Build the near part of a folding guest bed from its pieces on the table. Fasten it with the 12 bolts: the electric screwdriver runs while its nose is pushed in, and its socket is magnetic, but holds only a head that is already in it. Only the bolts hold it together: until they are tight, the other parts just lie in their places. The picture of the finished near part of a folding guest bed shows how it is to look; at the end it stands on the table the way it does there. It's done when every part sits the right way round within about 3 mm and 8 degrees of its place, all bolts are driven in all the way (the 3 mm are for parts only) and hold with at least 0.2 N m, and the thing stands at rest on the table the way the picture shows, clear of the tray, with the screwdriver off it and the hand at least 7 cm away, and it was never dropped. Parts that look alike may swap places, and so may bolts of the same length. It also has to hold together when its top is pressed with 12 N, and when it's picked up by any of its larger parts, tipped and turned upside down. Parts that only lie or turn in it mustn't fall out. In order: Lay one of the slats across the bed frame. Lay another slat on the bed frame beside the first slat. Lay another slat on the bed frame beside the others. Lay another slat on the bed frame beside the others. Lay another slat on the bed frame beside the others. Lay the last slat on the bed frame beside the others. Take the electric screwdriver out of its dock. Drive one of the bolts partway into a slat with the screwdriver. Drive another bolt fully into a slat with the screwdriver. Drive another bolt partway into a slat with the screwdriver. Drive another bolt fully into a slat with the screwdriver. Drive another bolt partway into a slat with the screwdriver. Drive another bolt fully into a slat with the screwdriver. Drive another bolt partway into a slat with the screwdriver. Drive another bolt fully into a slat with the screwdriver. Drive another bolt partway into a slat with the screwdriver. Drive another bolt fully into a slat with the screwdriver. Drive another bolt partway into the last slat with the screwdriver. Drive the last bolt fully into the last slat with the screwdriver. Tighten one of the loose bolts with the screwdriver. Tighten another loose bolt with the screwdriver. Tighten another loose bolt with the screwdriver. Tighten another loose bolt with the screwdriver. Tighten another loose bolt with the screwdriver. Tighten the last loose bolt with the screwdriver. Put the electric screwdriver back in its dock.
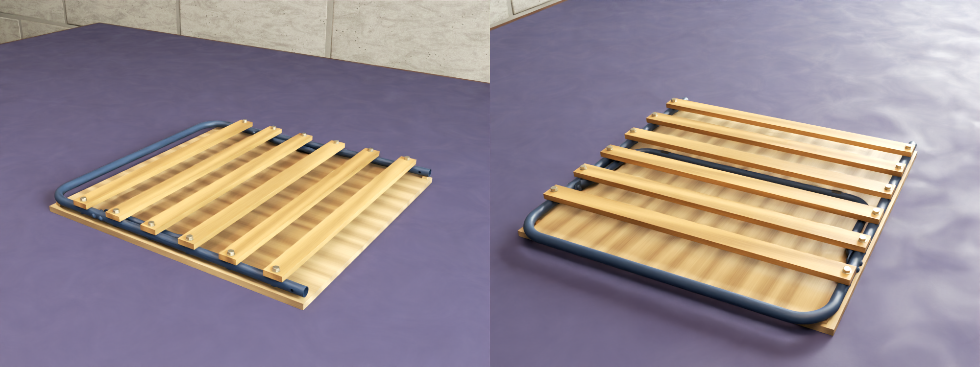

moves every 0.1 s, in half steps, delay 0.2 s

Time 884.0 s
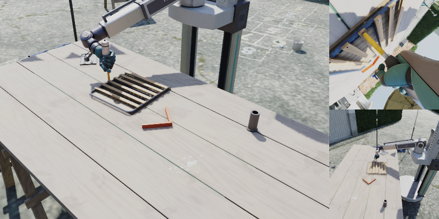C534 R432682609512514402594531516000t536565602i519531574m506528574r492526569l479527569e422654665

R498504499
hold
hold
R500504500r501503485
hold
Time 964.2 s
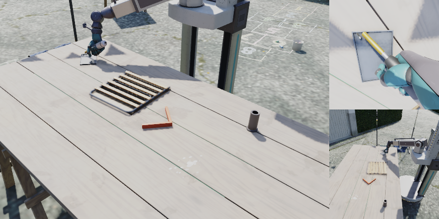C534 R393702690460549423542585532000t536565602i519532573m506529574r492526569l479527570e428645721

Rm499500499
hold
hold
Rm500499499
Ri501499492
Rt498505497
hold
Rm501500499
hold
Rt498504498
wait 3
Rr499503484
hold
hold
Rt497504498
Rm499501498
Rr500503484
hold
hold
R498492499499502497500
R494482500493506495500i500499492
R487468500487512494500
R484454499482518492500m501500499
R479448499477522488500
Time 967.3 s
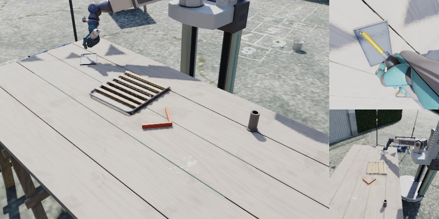C534 R386686690446535424555583499000t536565602i519532573m506529574r492526569l479527570e424638727

R475472510474524489500
R476476513475524487500t499503498
R476482515475524487500
R477486517474526489500
R479492518474526489500
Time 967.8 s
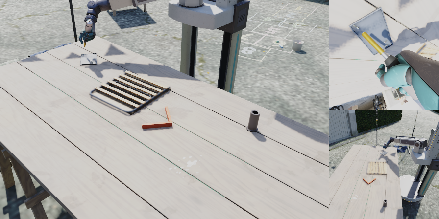C534 R379678693432524430560573467000t536565601i519532573m506528574r492526569l479527570e422637734

R480496521474526489500
R480502521474524489500i501498492m500500499
R480508523474524489500
R481514525475526487500t498504499
R483520526475526487500m499501498r500503484
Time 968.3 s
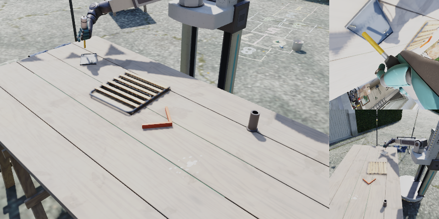C534 R373677699420515442555555438000t536565601i519531573m506528574r492526569l479527570e422643741

R484522522478522490500t498504498i501499492
R487524519480518491500
R491518514486514493500m500500499
R495512509491510495500
R496506505495506496500
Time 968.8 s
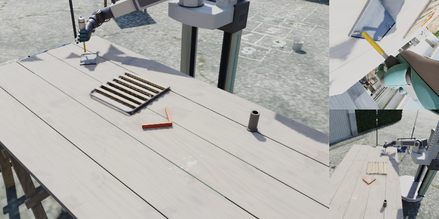C534 R368683706411512456545535418000t536565602i519531573m505529574r492526569l479527570e423653747

R499504504497504497500
R500502500499504497500
hold
Rm501500499
hold
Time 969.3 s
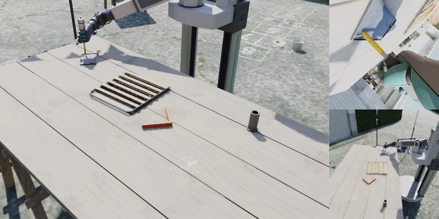C534 R367684707409512460541530414000t536565602i519531573m505529574r492526569l479527570e424656748

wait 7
Ri501500492m499500499
hold
hold
hold
hold
hold
R498498499
R491498497501498498500
R484498492m501499498
R486502493
R493506495
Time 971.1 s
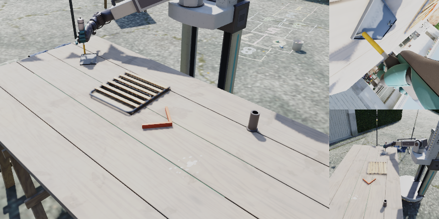C534 R366684707409512460542530414000t536565602i519532573m505529574r492526569l479527570e424656747

R499508497i500499493m500500499
R499508497
hold
R501502498
hold
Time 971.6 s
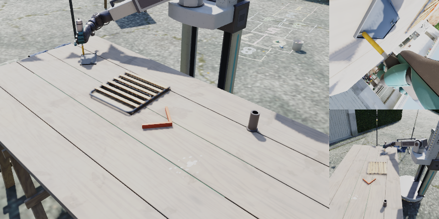C534 R365686706409512460542530415000t536565602i519532573m506528574r492526569l479527570e421658747

hold
Rr499503484
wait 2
Rt498505498
Rm500501499r500503484
Ri501499492
R499502497501498498500
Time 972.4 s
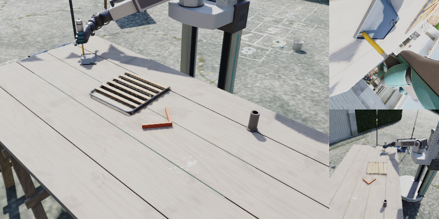C534 R365686706409513460542531415000t536565602i519532574m506529574r491526569l479527569e421658747

R499502496501494498500
R500500494500486500500
R503500492500478500500
R501502490500474500500t498504497
R501502490500476500500
R501500492500480500500m500500498
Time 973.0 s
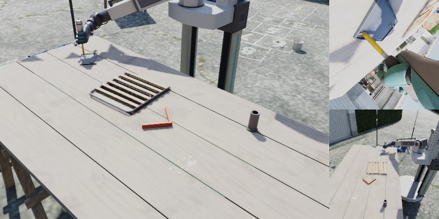C534 R365686705414513451550531419000t536565602i519532574m506529574r492526569l479527569e418658748

R501500496500486500500t498504497
R500500500r500503484
R499500497
R494500492
Rm500499499
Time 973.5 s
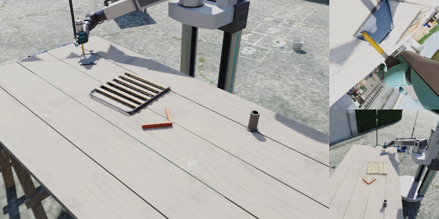C534 R366686703422514439562530427000t536566601i519532574m506529574r492526569l479527569e412658750

R498500499
Rt498503499
R502500501
hold
hold
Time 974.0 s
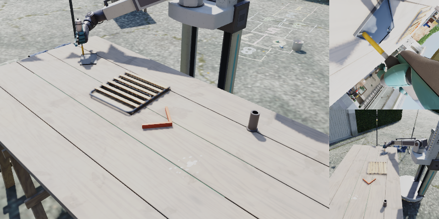C534 R366686703422513439562530427000t536566601i519532573m506528574r492526569l479527569e411658750

hold
Rm500500498
hold
hold
Ri502499493
Rm500501499
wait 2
Rt498503499
Rt498501500i501499492
Rt498500500
R501496498502498501500
R502484494503496503500
R508478490509492505500i500499493
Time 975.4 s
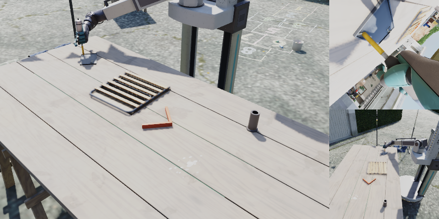C534 R366686703422513439562530427000t536564603i520531574m506529574r492526569l479527570e412658750

R515480482518486510500t498502499m500500498
R520486477525482513500
R524490474527480514500t497503499
R526494475529480514500
R525498477529478514500t497503498
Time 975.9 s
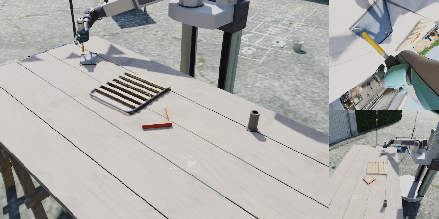C534 R370682699428515433566545440000t536564602i519531574m506529574r492526569l479527570e412652747

R525502477529478514500t497503498m500499498
R526508479529478514500t497504498
R527512482529478514500
R529514484529478514500t497504498
R528518486529480514500
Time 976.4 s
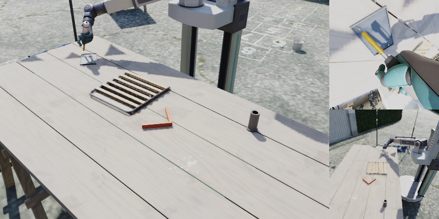C534 R377683693439523424566567467000t535565602i519531574m506528574r492526569l479527570e415644739

R528522486529480514500l503501482
R527524488529480514500t497504498
R529528491530478512500m500500499
R527532495530478512500
R525534496529480514500t497504498
